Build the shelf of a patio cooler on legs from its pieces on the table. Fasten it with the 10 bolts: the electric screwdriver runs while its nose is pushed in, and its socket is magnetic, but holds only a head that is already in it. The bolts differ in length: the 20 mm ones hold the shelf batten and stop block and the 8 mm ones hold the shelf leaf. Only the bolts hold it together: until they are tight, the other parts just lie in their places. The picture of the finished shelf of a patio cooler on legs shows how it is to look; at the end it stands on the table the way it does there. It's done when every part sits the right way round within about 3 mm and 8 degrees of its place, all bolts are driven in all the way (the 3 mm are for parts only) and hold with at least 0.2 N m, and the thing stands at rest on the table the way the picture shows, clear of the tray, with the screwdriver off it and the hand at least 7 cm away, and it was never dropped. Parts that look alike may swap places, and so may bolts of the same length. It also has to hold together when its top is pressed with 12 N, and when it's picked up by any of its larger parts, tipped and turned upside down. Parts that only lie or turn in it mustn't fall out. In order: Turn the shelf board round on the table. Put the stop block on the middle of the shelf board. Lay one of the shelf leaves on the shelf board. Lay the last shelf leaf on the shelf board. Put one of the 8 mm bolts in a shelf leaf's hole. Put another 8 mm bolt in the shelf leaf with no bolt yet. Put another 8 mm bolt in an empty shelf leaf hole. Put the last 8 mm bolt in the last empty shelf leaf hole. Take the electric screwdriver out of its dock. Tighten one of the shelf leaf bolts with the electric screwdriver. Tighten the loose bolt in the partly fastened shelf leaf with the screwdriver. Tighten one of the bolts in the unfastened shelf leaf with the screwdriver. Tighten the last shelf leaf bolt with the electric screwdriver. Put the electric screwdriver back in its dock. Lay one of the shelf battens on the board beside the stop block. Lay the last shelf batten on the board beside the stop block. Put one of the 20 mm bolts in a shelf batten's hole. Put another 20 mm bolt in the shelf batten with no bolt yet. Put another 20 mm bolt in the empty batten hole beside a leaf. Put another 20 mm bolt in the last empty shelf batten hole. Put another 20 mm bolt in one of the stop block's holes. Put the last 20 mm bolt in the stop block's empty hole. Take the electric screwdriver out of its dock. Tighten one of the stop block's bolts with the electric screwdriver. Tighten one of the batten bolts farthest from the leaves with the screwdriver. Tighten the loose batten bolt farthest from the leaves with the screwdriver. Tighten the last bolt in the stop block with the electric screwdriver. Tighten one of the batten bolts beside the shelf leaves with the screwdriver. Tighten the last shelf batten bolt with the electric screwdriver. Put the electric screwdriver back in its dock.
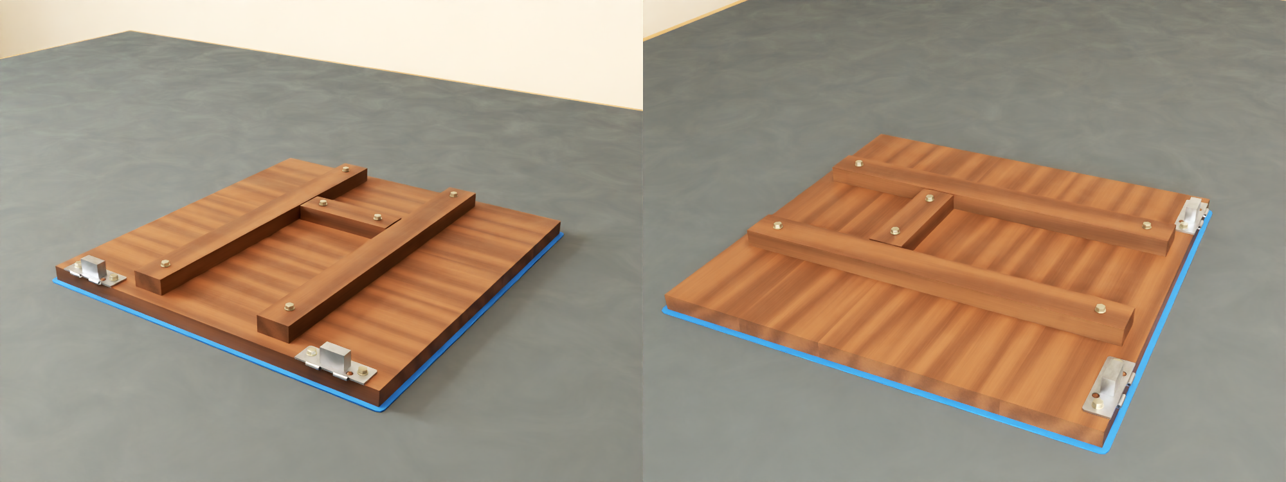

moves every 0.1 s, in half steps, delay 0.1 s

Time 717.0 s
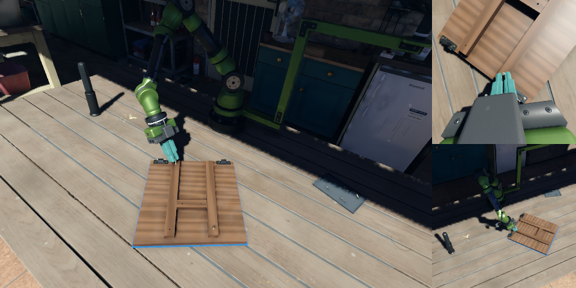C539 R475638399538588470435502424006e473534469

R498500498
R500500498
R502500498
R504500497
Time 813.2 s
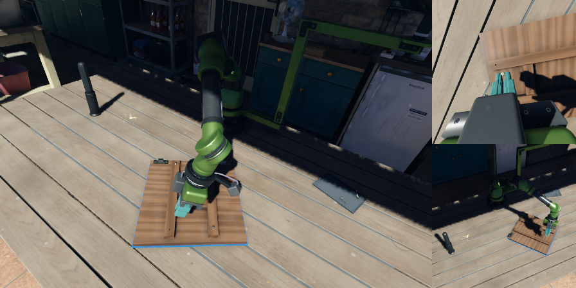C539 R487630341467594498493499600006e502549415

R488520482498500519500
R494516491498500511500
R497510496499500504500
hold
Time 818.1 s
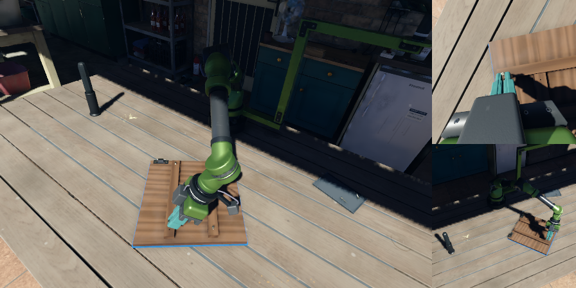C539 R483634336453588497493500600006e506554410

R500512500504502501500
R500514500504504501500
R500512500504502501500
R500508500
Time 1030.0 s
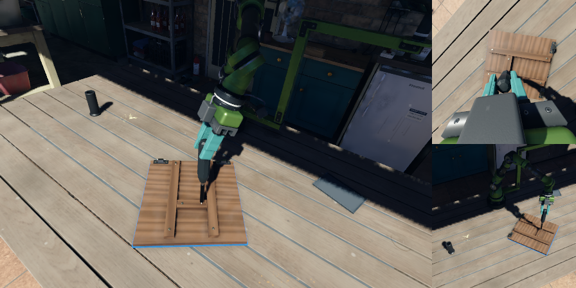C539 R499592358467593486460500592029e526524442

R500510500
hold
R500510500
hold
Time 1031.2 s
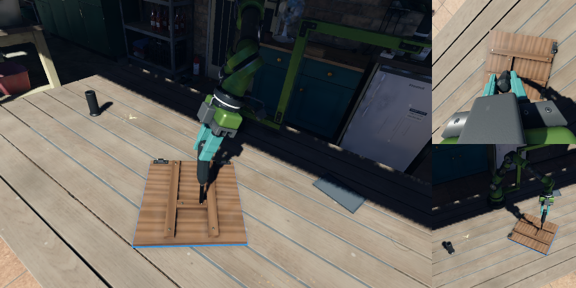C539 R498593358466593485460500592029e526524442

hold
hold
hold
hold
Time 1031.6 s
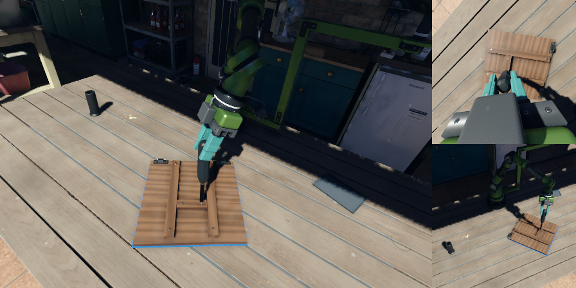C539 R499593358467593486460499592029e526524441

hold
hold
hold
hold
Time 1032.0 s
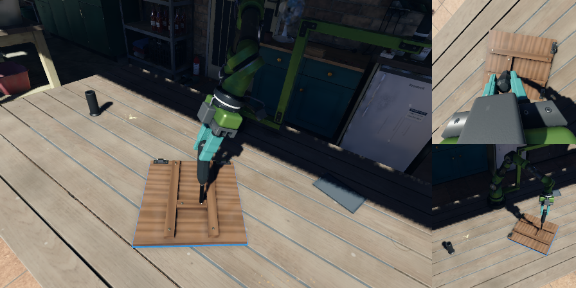C539 R498593357466593485460500592029e526524442

hold
R499512496
R496512499
R500510502
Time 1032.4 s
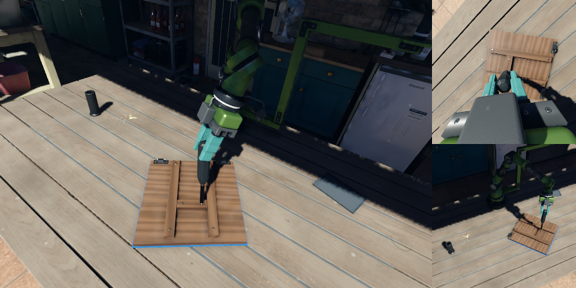C539 R498593357466593485460501592029e526524442

R506512501
hold
hold
hold
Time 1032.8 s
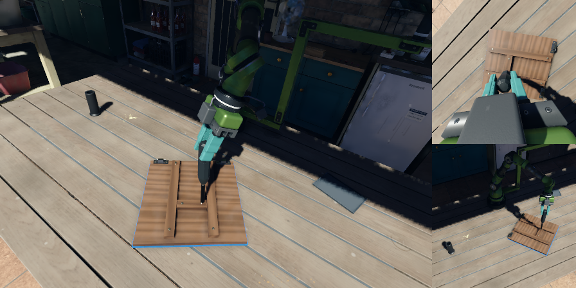C539 R499593357467593485460500592029e526524441

hold
hold
hold
hold
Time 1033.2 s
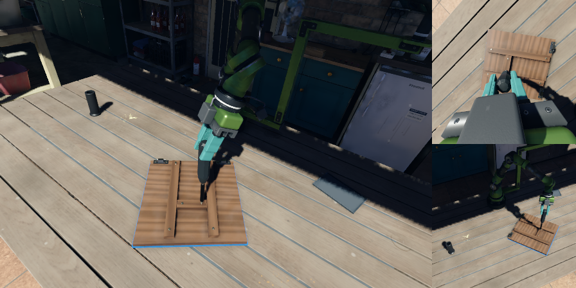C539 R499593358466593487460498592029e526524441

hold
hold
hold
hold
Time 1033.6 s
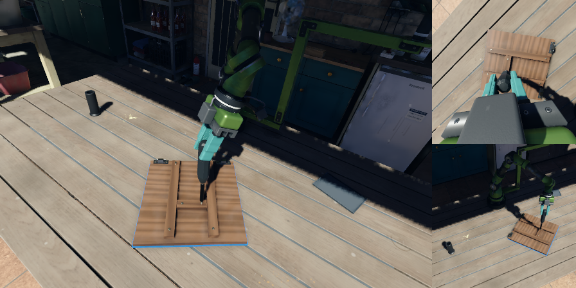C539 R499593358467593486460499591029e526524441

R500510502
R504504499
R500494498
R498484500
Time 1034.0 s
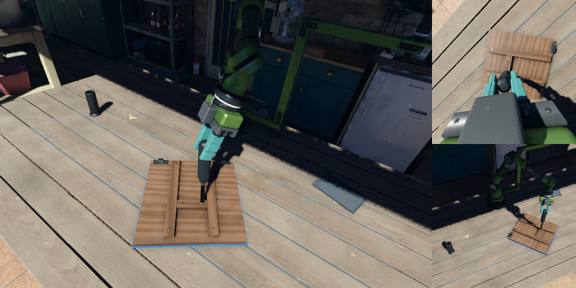C539 R499593357467593486460500591029e526524442

R502478500
R500478498
R500490500
hold
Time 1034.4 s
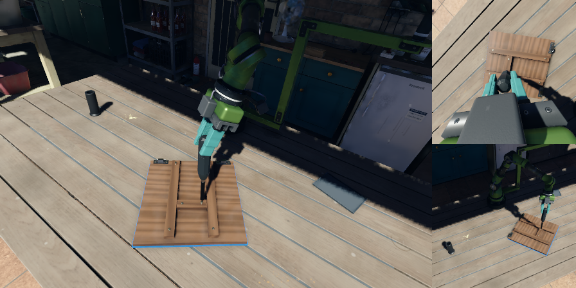C539 R499589357467593486460500592029e526523442

hold
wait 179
R500502500
R500506500
R500510500
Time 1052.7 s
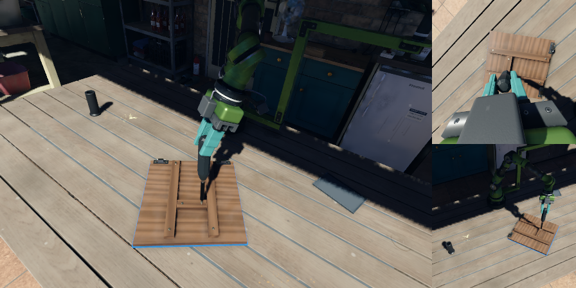C539 R499590357467593485460500592029e526523442

R500510500
R500510500
R500508500
R500504500
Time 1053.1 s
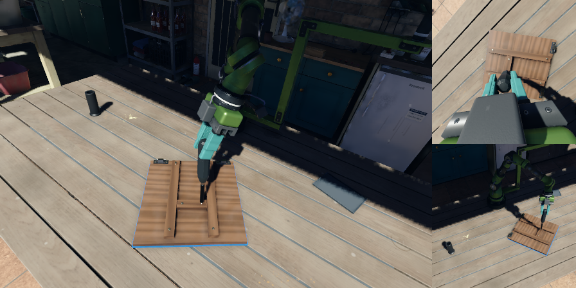C539 R499592357467593485460500592029e526524442

R500504500
hold
hold
hold
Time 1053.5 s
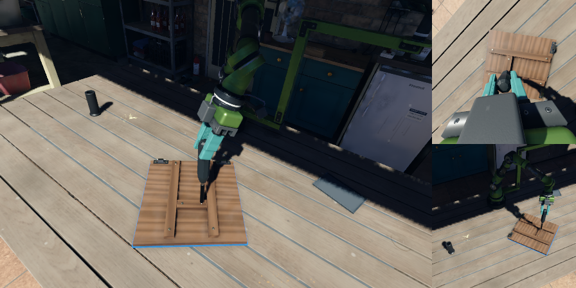C539 R499592357467593486460500592029e526524442

hold
hold
hold
hold
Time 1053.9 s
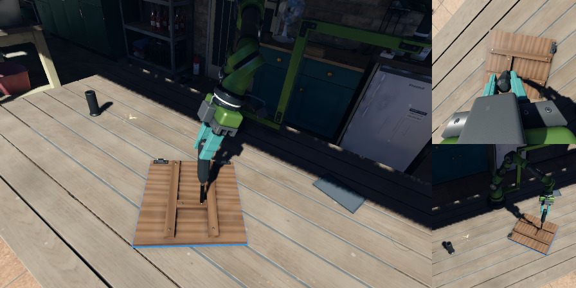C539 R499592357467593486460500592029e526524442

hold
R500506500
R500508500
R500510500
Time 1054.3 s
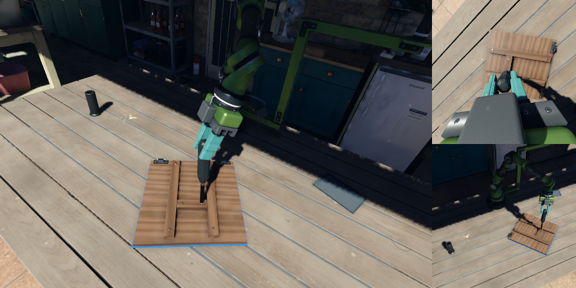C539 R499593357467593486460500592029e526524442

R500510500
hold
R502510500
R504510499
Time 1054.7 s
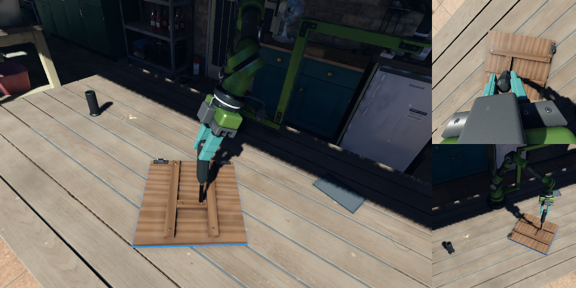C539 R498593358466593486460499592029e526524441

R500510500
hold
R500508500
hold
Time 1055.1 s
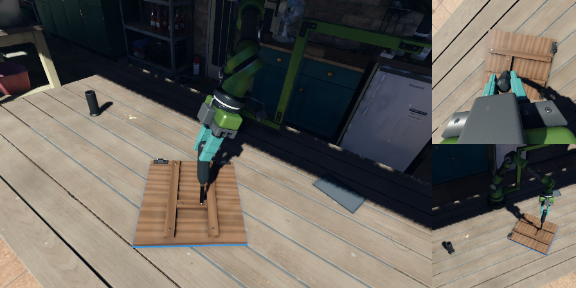C539 R499594357467593486460500592029e526524441

R500510500
hold
hold
hold
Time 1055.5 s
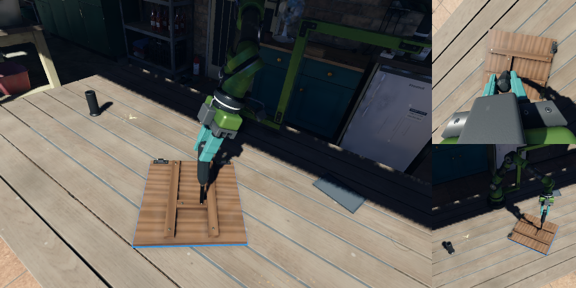C539 R499594358467593486460500592029e526524441

hold
hold
hold
hold
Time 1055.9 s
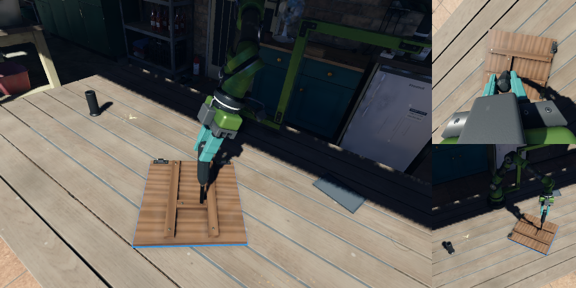C539 R499594358467593486460500592029e526524441

R500508500e490500500
hold
R500508500
hold
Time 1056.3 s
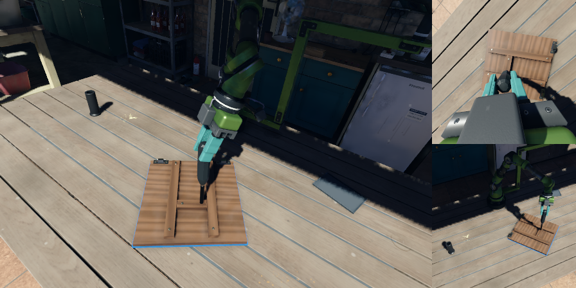C539 R499594358467593486460500592029e524524442

hold
R500510500
hold
R500510500
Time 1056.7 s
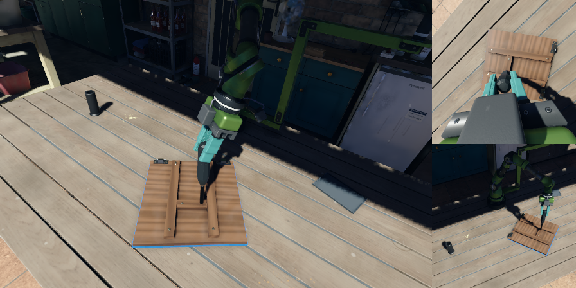C539 R499594358467593486460500592029e525524442

hold
R500510500
hold
R500510500
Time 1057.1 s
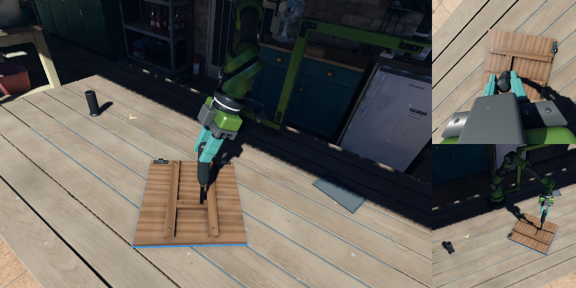C539 R499595358467593486460500592029e525524441

hold
R500512500
hold
hold
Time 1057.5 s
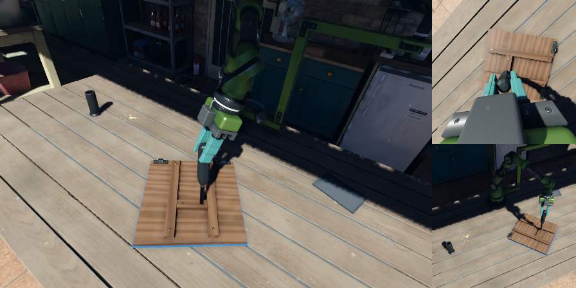C539 R499595358467593486460500592029e525524441

hold
hold
R500510500
R500512500
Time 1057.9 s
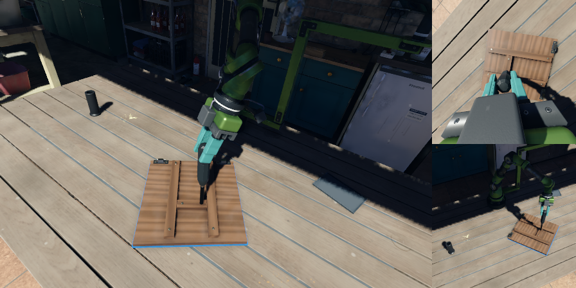C539 R499595358467593486460500592029e525524441

hold
hold
R500510500
hold
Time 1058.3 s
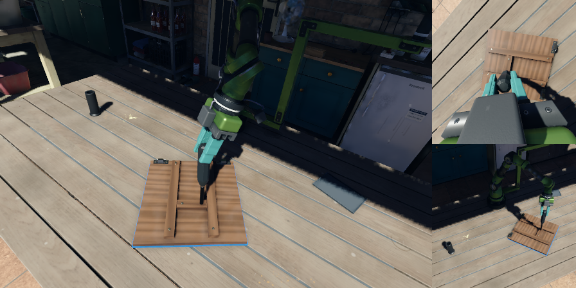C539 R499595358467593486460500592029e525524441

R500510500
hold
R500512500
hold
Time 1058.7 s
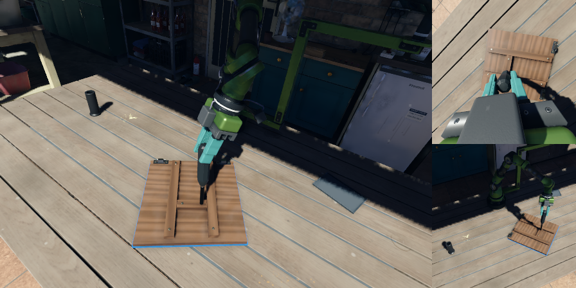C539 R499595358467593486460500591029e525524441

R500510500
hold
hold
hold
R500512500
hold
hold
R500510500
hold
hold
R500512500
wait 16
R500510500
R500502500
R500492500
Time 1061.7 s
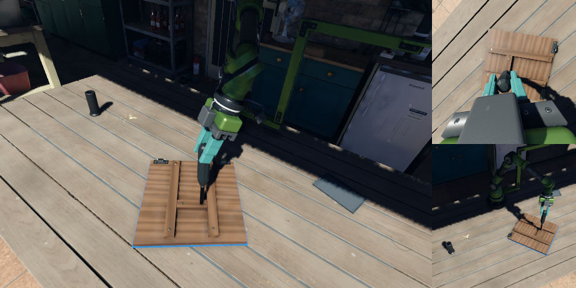C539 R499595358466593486460500592029e525524441

R500480500
R499466504
R501452514
R500454529
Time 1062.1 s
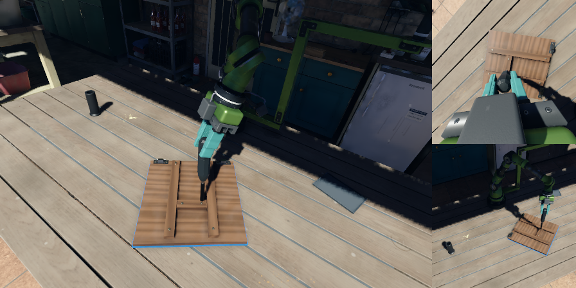C539 R499591358467593486460500592029e524523443

R503462548
R505472564
R507480576
R508486582
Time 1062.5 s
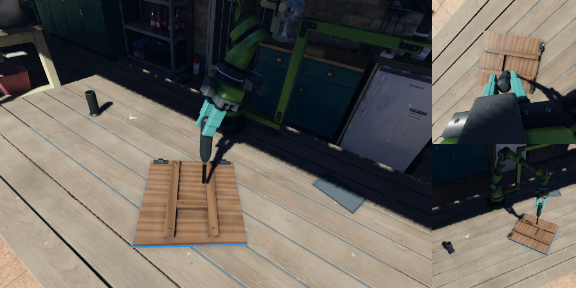C539 R499583370467593485460500591029e524519453

R506492584
R506498582
R505504576
R507510566
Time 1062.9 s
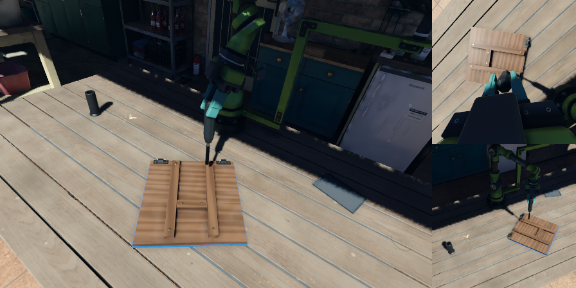C539 R501582386467593485460500591029e522516471

R508514551
R505514536
R503510518
R504506507
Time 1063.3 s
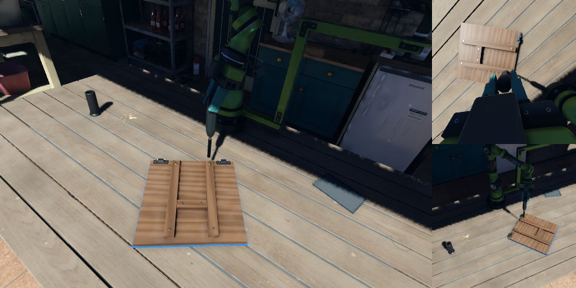C539 R502584398467593485460500591029e521516483

hold
hold
hold
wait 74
R500504500
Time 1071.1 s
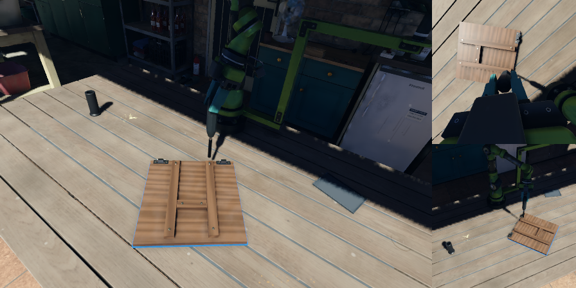C539 R502585398467593486460500592029e521516483

R502510502
R505518503
R505524503
R502524502
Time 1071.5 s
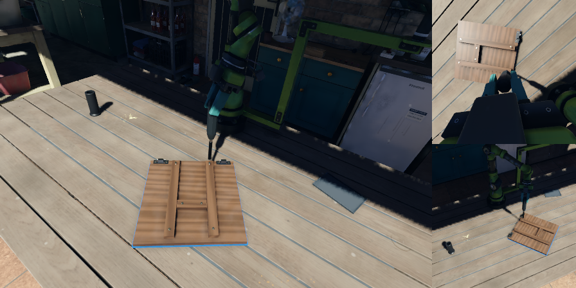C539 R503589399467593486460500592029e521516483

R502516502
R502510502
R500504500
R500502498
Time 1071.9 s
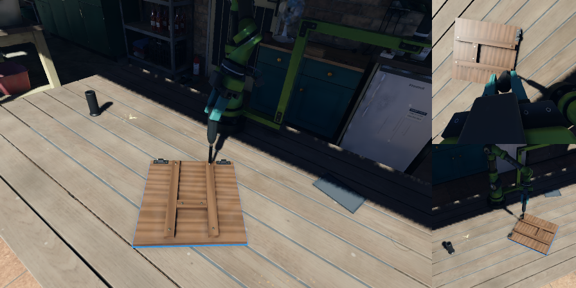C539 R503592399467593486460500592029e521516482

hold
hold
hold
hold
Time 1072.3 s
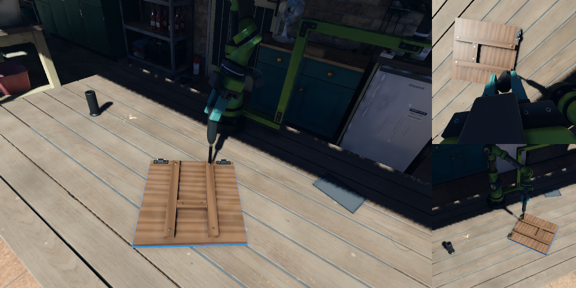C539 R503592399467593486460500592029e521516482

hold
hold
hold
hold
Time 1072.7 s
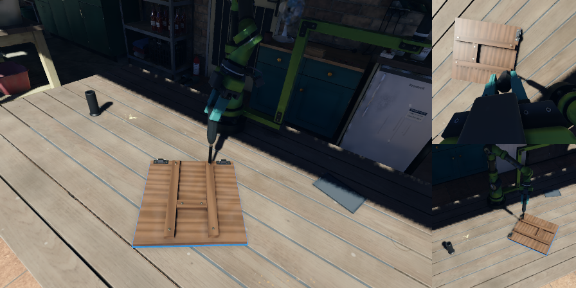C539 R503592399467593486460500592029e521516482

R500504500
R500506500
R498508500
hold
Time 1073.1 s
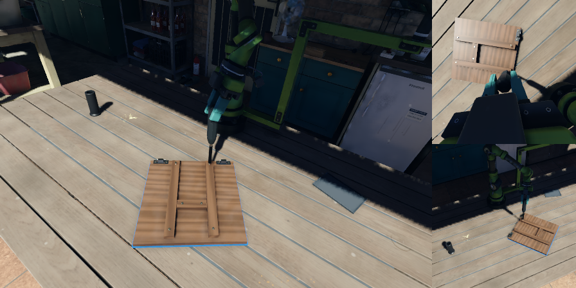C539 R503593399467593486460500592029e521516482

hold
R500506500
R500506500
R500506500
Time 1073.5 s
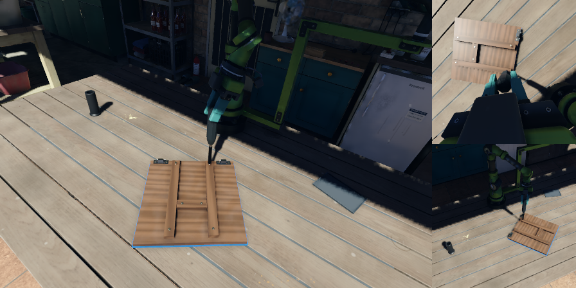C539 R503593399467593486460500592029e521516481

R500508500
hold
hold
R500506500
